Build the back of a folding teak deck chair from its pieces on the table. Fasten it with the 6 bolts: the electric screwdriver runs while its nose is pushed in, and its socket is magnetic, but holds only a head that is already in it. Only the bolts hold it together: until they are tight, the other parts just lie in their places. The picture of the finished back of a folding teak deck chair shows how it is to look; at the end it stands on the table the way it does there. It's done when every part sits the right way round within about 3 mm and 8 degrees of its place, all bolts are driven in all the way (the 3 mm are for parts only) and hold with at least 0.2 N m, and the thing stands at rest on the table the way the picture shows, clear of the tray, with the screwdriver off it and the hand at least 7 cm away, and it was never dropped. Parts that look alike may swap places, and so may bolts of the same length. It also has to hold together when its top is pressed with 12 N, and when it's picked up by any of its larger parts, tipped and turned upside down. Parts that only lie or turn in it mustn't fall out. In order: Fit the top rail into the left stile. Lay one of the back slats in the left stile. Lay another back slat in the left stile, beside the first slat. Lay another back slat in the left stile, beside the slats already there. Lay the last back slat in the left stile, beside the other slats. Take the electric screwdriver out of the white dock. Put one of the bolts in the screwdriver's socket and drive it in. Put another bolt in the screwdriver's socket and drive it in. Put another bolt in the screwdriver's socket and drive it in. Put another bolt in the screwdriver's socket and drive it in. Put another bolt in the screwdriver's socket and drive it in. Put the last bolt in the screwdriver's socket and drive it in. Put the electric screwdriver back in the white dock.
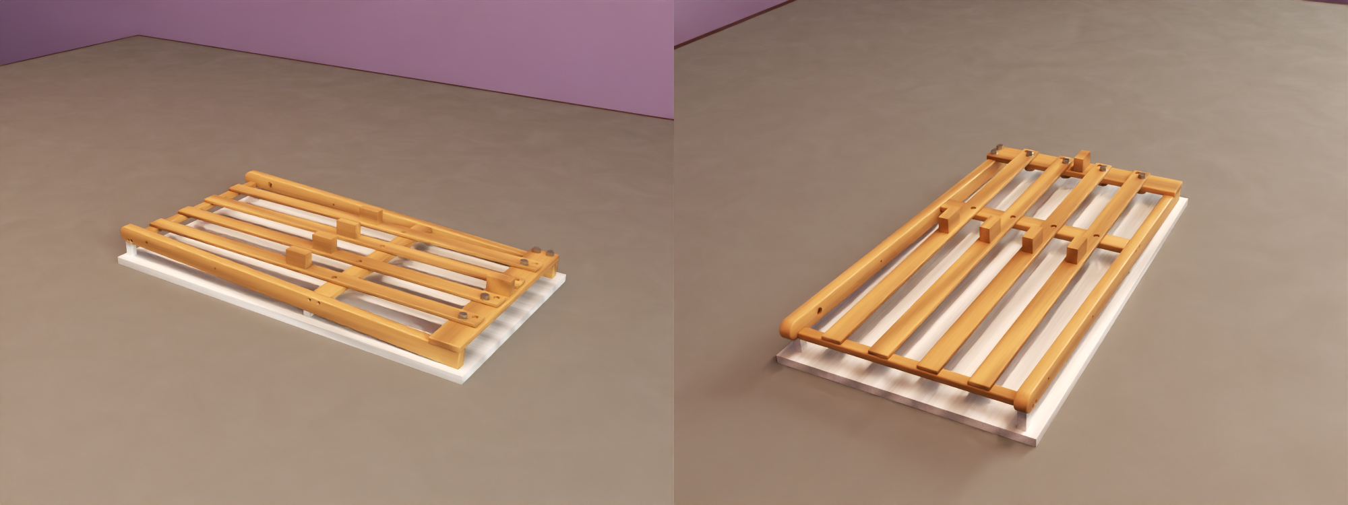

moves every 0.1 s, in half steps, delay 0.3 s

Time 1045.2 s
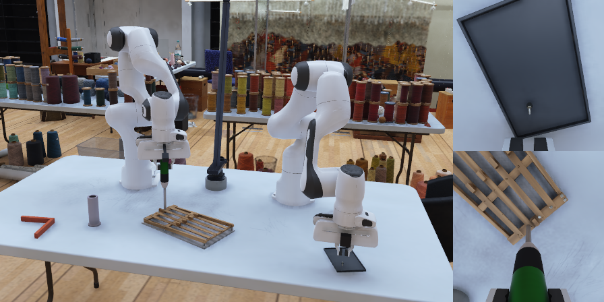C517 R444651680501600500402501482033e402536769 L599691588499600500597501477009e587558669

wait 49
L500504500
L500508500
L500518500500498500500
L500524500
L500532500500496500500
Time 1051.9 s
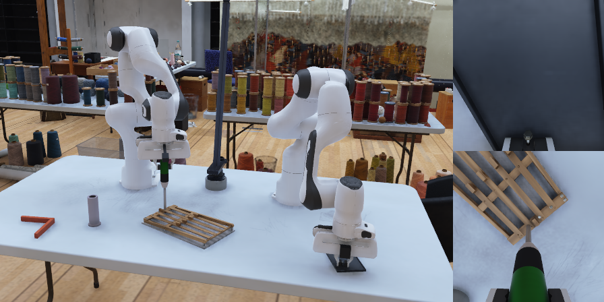C517 R444651680501600500402501482033e402536769 L599700588500600500598500480009e588564664

hold
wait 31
L500492500
L498478501
L479466502501498502500
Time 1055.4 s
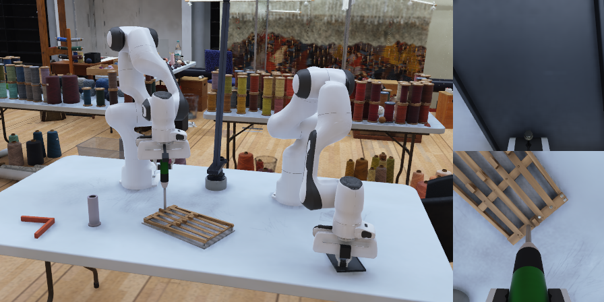C517 R444651680501600500402501482033e402536769 L599700588500600500598500480002e588564664

L449462507
L422466514507494506500
L408472519513488512500
R498508501 L405482522520482518500
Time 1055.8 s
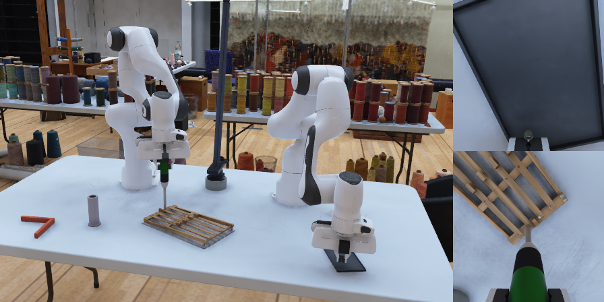C517 R444651680501600500402501482033e402536769 L596696588498600500598501481002e587561666

L403488521523480519500
L405490520525478520500
L404488518525478520500
L402486519527478520500
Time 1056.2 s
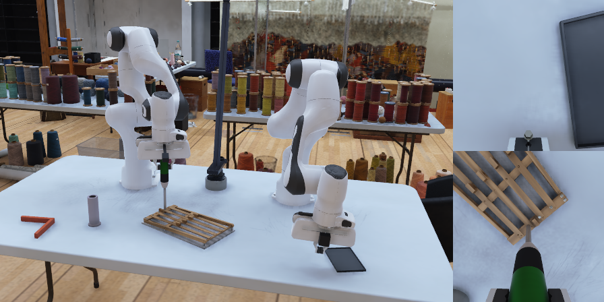C517 R444652680501600500402501482033e402536769 L577690592489599509599512491002e583557670

L402486519527478520500
L402486519529480519500
L402486519529480519500
L402484519530480516500
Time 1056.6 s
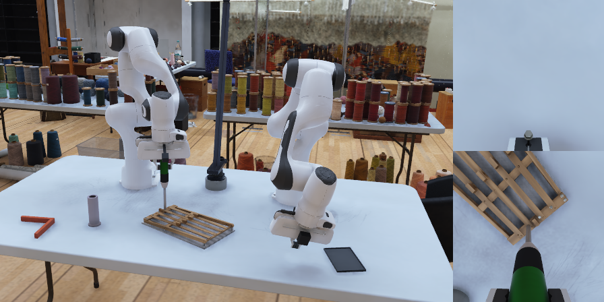C517 R444652680501600500402501482033e402536769 L557688596474594523596525510002e580557669

L406484517532480515500
L408486517532482515500
L406484517532482515500
L404484518534484515500
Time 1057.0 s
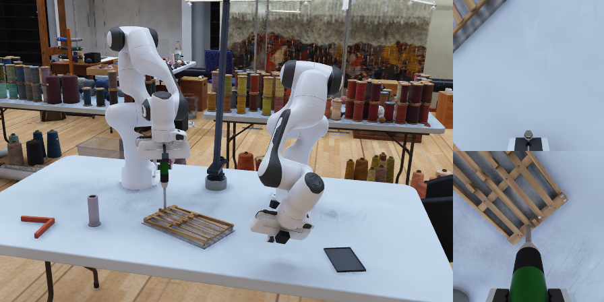C517 R444652680501600500402501482033e402536769 L537684600459584536590531530002e577559667

L403484516533484513500
L405486516533484513500
L405484516535486512500
L406486517535486512500
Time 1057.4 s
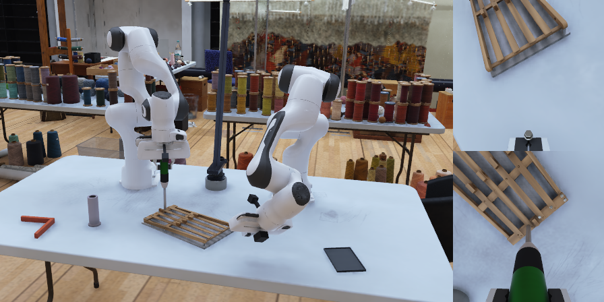C517 R444652680501600500402501482033e402536769 L517681604446569548582530548002e575563663

L403486516535488512500
L405486516537488511500
L406488517537490511500
L405488520536490510500
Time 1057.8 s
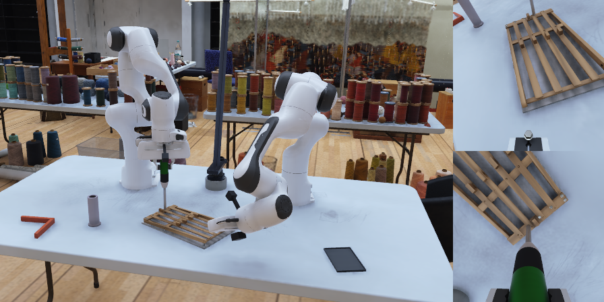C517 R444652680501600500402501482033e402536769 L497677608436552557575523563002e572570658

L404486518536492510500
L405486516533492508500
L409488514526494507500
L422490513515496505500
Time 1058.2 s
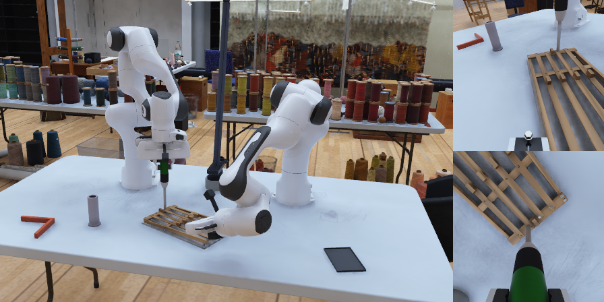C517 R444652680501600500402501482033e402536769 L477674611430532564569509572002e567579653

L442494510508498503500
L467496504
L487500501
hold
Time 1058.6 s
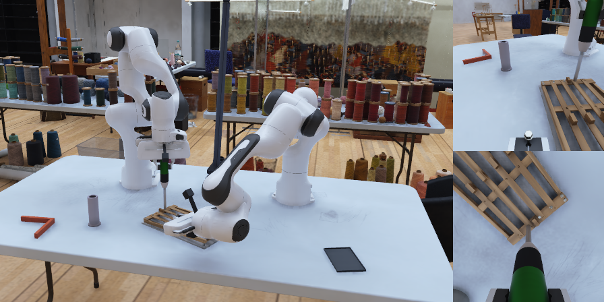C517 R444652680501600500402501482033e402536769 L460671614427519566567501574002e561587650

L500502500
hold
L500500500
hold
hold
